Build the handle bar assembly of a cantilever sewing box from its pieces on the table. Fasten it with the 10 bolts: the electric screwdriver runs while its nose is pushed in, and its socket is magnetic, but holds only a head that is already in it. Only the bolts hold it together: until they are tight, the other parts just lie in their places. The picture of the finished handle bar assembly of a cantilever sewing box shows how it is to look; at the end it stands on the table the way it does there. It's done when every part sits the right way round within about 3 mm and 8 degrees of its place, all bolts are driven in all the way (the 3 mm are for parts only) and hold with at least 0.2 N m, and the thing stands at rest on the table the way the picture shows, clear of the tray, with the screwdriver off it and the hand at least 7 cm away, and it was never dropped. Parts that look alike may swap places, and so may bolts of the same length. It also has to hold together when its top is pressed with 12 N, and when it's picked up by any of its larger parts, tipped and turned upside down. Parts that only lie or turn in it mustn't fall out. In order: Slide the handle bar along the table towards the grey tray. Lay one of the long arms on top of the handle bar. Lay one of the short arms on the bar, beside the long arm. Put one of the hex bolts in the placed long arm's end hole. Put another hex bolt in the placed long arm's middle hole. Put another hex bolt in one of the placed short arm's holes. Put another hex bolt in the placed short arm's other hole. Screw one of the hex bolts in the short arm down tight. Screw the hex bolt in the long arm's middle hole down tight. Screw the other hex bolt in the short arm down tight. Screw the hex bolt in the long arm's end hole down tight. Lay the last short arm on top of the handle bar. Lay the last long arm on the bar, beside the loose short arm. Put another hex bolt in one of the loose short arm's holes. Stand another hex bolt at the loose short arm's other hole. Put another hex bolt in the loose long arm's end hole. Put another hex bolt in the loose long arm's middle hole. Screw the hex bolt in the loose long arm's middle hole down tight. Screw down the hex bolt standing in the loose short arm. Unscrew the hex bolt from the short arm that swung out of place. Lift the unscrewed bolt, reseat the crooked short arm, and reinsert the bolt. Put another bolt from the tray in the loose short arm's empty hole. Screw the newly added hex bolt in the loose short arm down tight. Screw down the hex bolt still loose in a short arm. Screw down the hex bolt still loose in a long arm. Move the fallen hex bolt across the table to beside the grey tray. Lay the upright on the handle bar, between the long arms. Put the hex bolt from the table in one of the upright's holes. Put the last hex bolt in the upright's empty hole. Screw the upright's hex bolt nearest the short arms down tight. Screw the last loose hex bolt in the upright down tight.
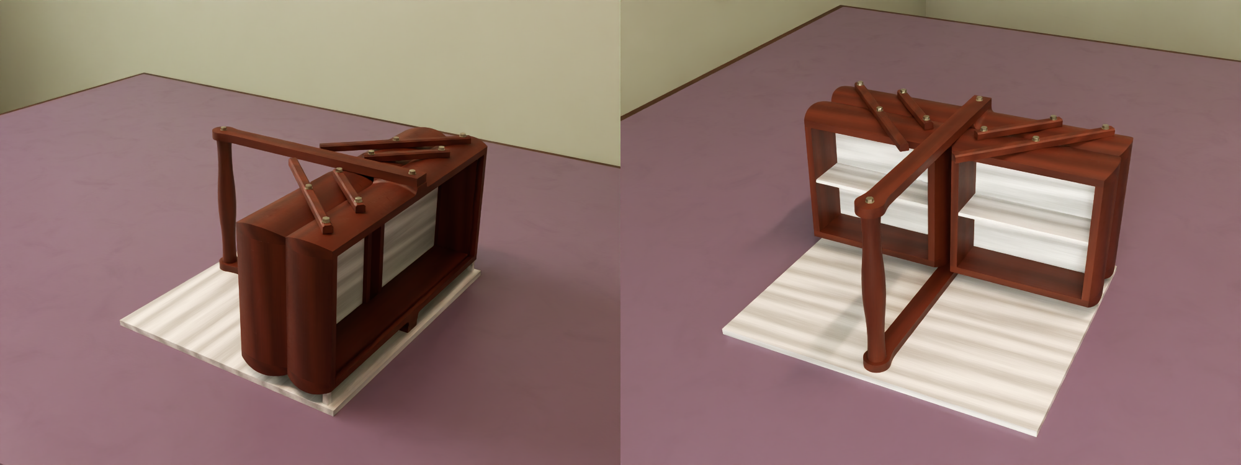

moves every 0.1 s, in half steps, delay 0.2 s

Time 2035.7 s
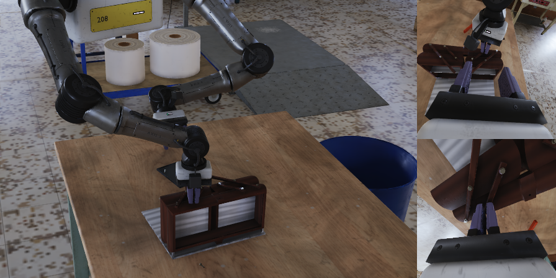C527 R500748637504600498598496481006e424669632 L485723676534538414407499463054e545679736

R503500500500620500500
R503500500500566500515
R503500500498470499504e502490494
R501500498498404499500
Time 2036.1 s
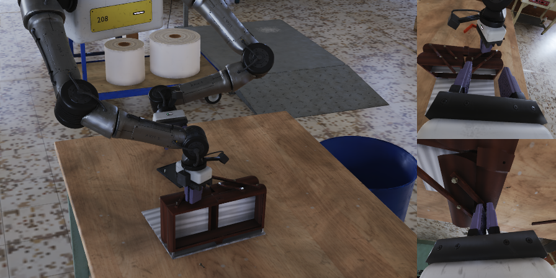C527 R499748636502600497559496419006e422673634 L485723676534538414407499463054e545679736

R500500500500382500500
R497500500502380501500e509476487
R498500499500380500500
R501500498500380500500
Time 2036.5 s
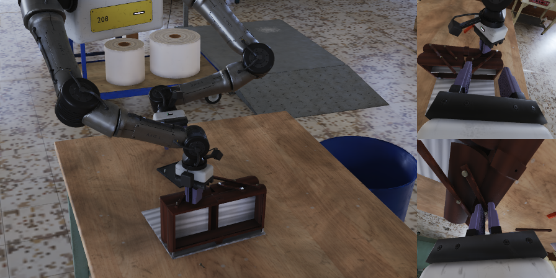C527 R500748637504600499599496485010e424668631 L485723676534538414407499463054e546679736

R499500502500380500500e511478494
R500498500500380500500
R501498498500380500500
R500502500502380501500e511482494
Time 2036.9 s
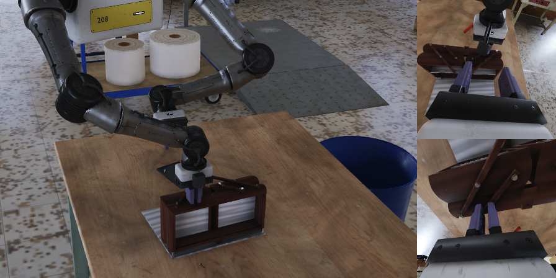C527 R500748639504600502573496568010e426664630 L485723676534538414407499463054e545678736

R499500502502380501500
R500498500500382500500
R500498500500382500500e511482496
R502500501500380500500
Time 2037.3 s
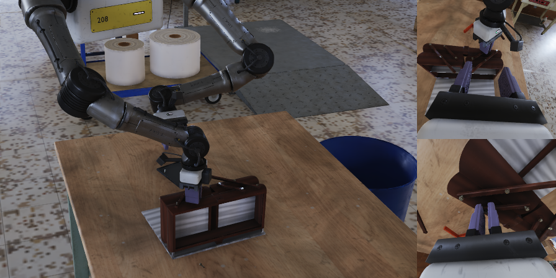C527 R499748640501600504493496600010e428661628 L485723675534538414407499463054e546679736

R503500500500380500500
R500500500500380500500e510486498
R498500499500380500500
R498500499500382500500
